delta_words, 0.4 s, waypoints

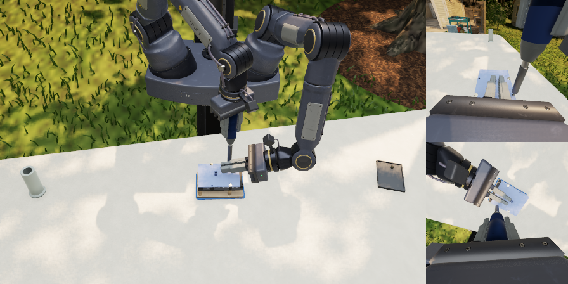R 53 730 807, 0 100 1, -83 0 -56, 32. L 39 843 769, -96 28 6, 6 1 100, 6. Base. Camera 920, 0 69 72, 100 0 0

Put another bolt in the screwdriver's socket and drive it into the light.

R left 2 down 1 away 1 tipaway 0 close 32 L right 0 tipaway 0 open 2 B500500500
